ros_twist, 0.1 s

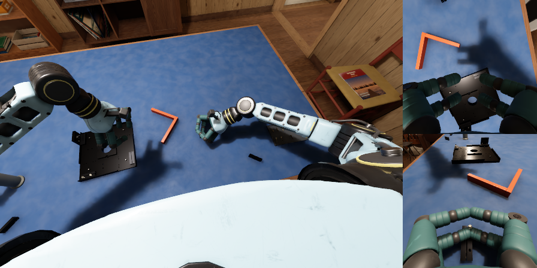R 396 -59 786, -1 85 -53, 100 1 0, 0, tips 19 -5 109, 19 6 109, -19 4 108, -19 -4 108. L 383 175 910, -7 -20 -98, -94 33 0, 26, tips 19 21 109, 19 -21 109, -19 -21 109, -19 21 109. Base. Camera 114 -14 1359, 43 -10 -90, -22 -97 0

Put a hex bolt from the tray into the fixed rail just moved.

right_twist: {linear: {x: 0.002, y: 0.013, z: -0.005}, angular: {x: 0.00, y: 0.00, z: 0.00}}
right_gripper: {position: 0.000}
right_thumb: {thumb_x: 0.000, thumb_y: 0.000, thumb_z: 0.000}
right_index: {index_x: 0.000, index_y: 0.000, index_z: 0.000}
right_middle: {middle_x: 0.000, middle_y: 0.000, middle_z: 0.000}
right_ring: {ring_x: 0.000, ring_y: 0.000, ring_z: 0.000}
left_twist: {linear: {x: 0.000, y: 0.000, z: 0.000}, angular: {x: 0.00, y: 0.00, z: 0.00}}
left_gripper: {position: 0.025}
left_thumb: {thumb_x: 0.000, thumb_y: 0.000, thumb_z: 0.000}
left_index: {index_x: 0.000, index_y: 0.000, index_z: 0.000}
left_middle: {middle_x: 0.000, middle_y: 0.000, middle_z: 0.000}
left_ring: {ring_x: 0.000, ring_y: 0.000, ring_z: 0.000}
cmd_vel: {linear: {x: 0.000, y: 0.000}, angular: {z: 0.00}}
